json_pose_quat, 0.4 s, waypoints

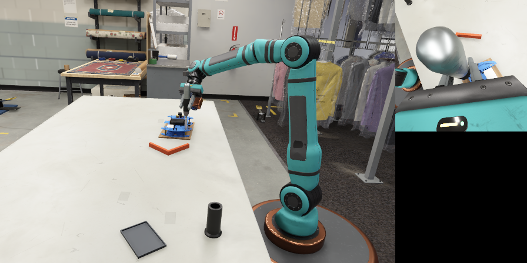R 527 -363 165, 34 65 -68, 88 -47 -1, 32. Base. Camera 688 991 534, -16 -93 -34, -99 15 5
{"arm": {"position": [0.527, -0.363, 0.165], "rotation": [0.207, -0.787, -0.471, -0.340], "gripper": 0.032}, "base": [0.000, 0.000, 0.000]}

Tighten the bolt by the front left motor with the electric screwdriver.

{"arm": {"position": [0.527, -0.364, 0.172], "rotation": [0.207, -0.787, -0.471, -0.339], "gripper": 0.000}}
